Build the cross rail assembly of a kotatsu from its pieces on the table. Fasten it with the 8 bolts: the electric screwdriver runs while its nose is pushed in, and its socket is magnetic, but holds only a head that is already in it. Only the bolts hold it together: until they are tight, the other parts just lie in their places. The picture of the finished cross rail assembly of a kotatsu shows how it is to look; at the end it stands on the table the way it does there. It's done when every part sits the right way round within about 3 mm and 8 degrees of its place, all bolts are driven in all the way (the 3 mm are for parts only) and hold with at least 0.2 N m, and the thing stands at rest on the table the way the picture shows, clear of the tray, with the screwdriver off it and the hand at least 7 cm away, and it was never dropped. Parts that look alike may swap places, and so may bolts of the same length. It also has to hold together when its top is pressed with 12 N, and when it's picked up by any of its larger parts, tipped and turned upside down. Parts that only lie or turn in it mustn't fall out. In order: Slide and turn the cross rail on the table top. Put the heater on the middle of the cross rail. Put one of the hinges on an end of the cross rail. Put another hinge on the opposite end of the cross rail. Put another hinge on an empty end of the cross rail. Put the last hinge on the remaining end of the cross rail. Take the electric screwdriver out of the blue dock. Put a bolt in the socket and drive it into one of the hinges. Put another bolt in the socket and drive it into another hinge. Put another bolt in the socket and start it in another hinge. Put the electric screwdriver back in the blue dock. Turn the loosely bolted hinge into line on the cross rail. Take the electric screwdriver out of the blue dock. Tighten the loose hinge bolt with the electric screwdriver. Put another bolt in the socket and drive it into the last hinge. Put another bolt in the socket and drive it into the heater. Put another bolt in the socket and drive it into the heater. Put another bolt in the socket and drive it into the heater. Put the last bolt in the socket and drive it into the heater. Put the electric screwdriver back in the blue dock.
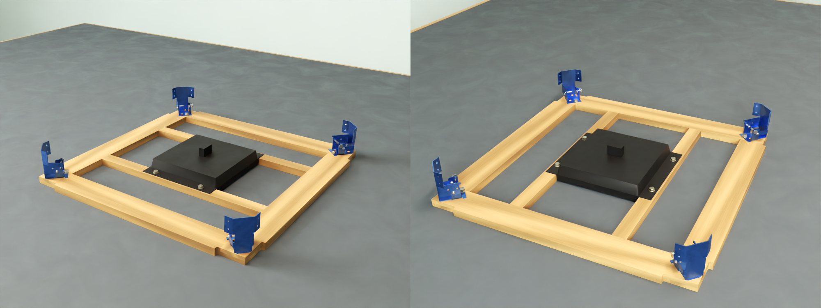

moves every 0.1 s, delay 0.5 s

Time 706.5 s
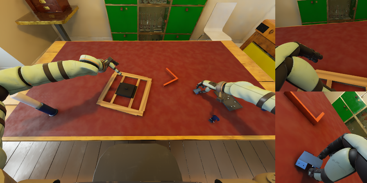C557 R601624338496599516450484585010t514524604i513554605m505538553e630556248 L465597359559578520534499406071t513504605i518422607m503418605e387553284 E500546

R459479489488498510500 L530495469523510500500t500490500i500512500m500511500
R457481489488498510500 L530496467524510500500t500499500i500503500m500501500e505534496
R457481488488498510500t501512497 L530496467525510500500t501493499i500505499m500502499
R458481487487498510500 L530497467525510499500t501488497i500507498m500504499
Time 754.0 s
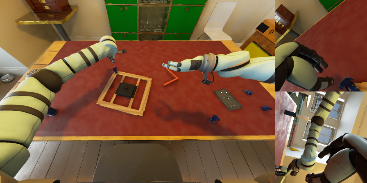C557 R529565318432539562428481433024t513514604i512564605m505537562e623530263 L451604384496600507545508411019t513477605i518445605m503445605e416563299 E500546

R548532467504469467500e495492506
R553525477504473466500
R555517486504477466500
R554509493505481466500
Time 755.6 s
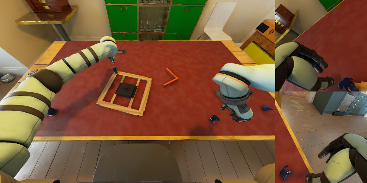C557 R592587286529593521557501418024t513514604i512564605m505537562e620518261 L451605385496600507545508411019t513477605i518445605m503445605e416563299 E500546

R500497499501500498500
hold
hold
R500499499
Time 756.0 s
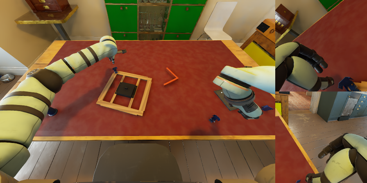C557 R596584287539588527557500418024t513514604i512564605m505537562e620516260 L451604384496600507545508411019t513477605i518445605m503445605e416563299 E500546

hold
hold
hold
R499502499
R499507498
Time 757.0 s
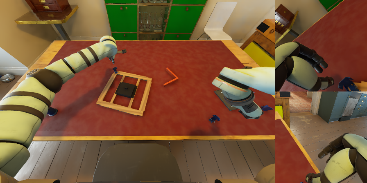C557 R596585287540587528557500418024t513514604i512564605m505537562e620517262 L451604385496600507545508411019t513477605i518445605m503445605e416563299 E500546

R500542499
R502537500500500501500
R503528501
R504519501
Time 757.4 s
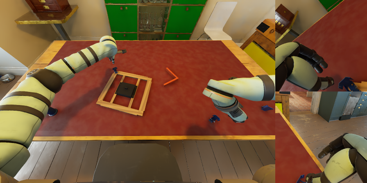C557 R596601287541587527556499417024t513514604i512564605m505537562e618525270 L451604384496600507545508411019t513477605i518445605m503445605e416563299 E500546

R505512502
R504505501
R501500500
hold
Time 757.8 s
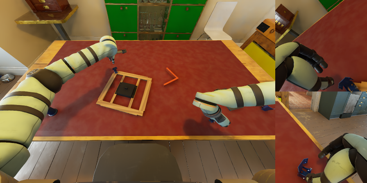C557 R597619287541587527556499417024t513514604i512564605m505537562e615536277 L451604384496600507545508411019t513477605i518445605m504445605e416563299 E500546

hold
hold
hold
hold
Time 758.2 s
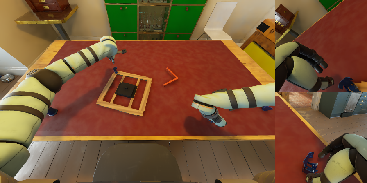C557 R598622288540587527556500417024t513514604i512564605m505537562e616538277 L451604384496600507545508411019t513477605i518445605m503445605e416563299 E500546

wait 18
R500499499
R501502500
R503505502
R504507502
R504507502
R503506501
R502504500
hold
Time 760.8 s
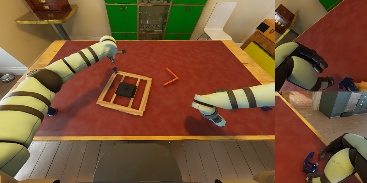C557 R599624289540587527556500417024t513514604i512564605m505537562e616539277 L451604384496600507545508411019t513477605i518445605m503445605e416563299 E500546

hold
hold
hold
hold
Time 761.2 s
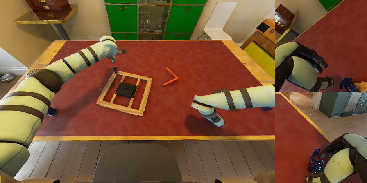C557 R601627290540587527556500417024t513514604i512564605m505537562e615541278 L451604384496600507545508411019t513477605i518445605m503445605e416563299 E500546

Rt500504500i500495500
Rt500505500
Ri500494500
Rt500504500i500494500
Rt500503500i500494500
Rt500503500i500494500
Rt500503500i501494500
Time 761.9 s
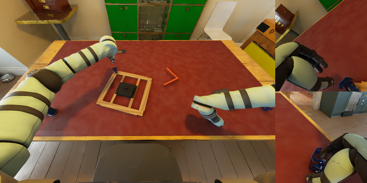C557 R601627290540587527556500417021t513516604i512562605m505537562e615541278 L451604384496600507545508411019t513477605i518445605m503445605e416563299 E500546

Rt500504500i501494500
Rt500499500i500498499
Rt500504499i500494498
Rt500510497i501490496m500500497
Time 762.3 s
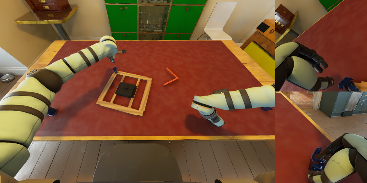C557 R601627290540587527556500417014t513520604i513556606m505537562e615541278 L451604384496600507545508411019t513477605i518445605m504445605e416563299 E500546

Rt501515496i502487495
Ri502488496
Ri502488496m500500497
hold
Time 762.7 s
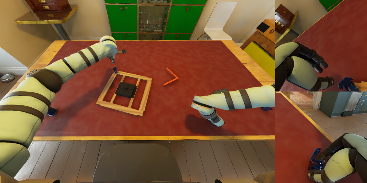C557 R601627290540587527556500417012t513520604i513552605m505537562e615541278 L451604384496600507545508411019t513477605i518445605m503445605e416563299 E500546

Rm500500497
Rt502513497
Rm500500497
hold
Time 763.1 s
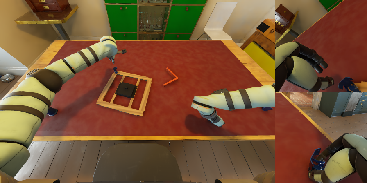C557 R601627290540587527556500417009t513522604i513551605m505537559e615541278 L451604384496600507545508411019t513477605i518445605m503445605e416563299 E500546

Rm500500498
Rm500500498
Rm500501498
hold
hold
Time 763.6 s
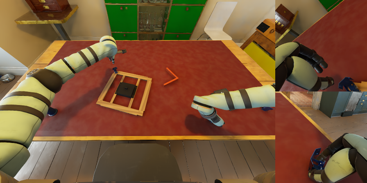C557 R601627290540587527556500417009t513522604i513551605m505537555e615541278 L451604384496600507545508411019t513477605i518445605m503445605e416563299 E500546

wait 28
R500497500
R500493499
R499487499
R498481499
R496475500500501500500
R490470501500504500500
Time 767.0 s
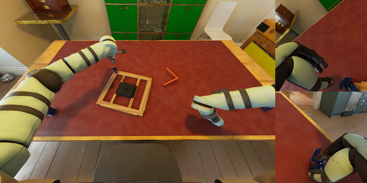C557 R601627290540587527556500417010t513522604i513551605m505538553e615541278 L451604384496600507545508411019t513477605i518445605m503445605e416563299 E500546

R480471502500509500500t502513496
R465483504500516500500
R453494505500521499500
R449499506499523499500
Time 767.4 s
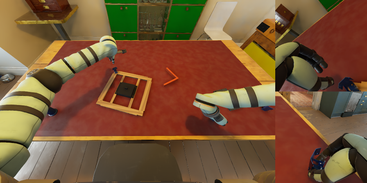C557 R600618290540588527555500417010t513522604i513551605m505538553e617536275 L451604384496600507545508411019t513477605i518445605m503445605e416563299 E500546

R448500506500524500500
R448500504501524501500
R448500504500524501500
R447501505500524501500
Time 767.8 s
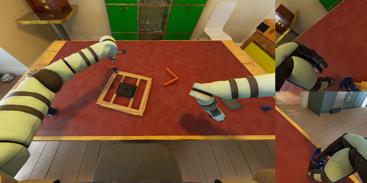C557 R587612292545587518537500407009t514523604i513551605m505538553e611536282 L451604385496600507545508411019t513477605i518445605m503445605e416563299 E500546

R446501505501524501500
R447499505501524501500
R449499504500524501500t500513497
R450500504500524500500e479531504
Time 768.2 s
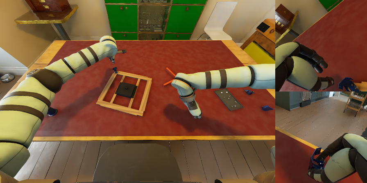C557 R564612294549587501501500400009t514523604i513551605m505538553e601546292 L451604384496600507545508411019t513477605i518445605m503445605e416563299 E500546

R450500504500524500500
R449500503501524501500
R449501503501524501500
R449501504501524501500
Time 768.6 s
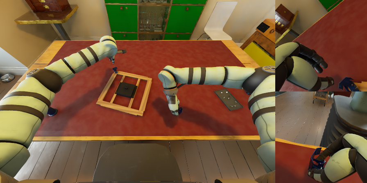C557 R542612297546587484466501406009t514523604i513551605m505538553e592557297 L451604384496600507545508411019t513477605i518445605m503445605e416563299 E500546

R452502504500523501500
R459506503500520501500
R469511502501516501500
R481516500501511501500
